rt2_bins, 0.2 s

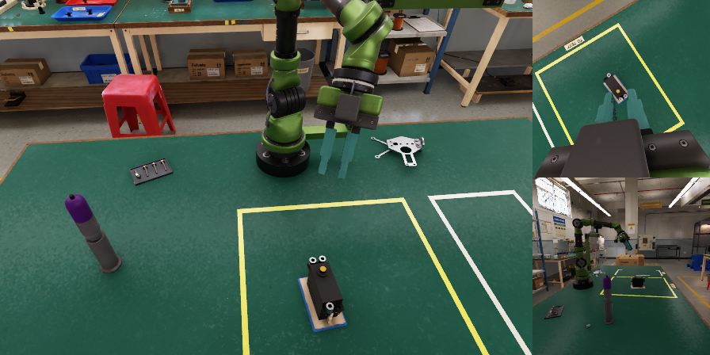R 411 18 325, 50 -24 -83, -37 -93 5, 20. Camera 801 -128 683, -73 7 -68, 9 100 0

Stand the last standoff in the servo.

0 129 112 128 119 137 133 200
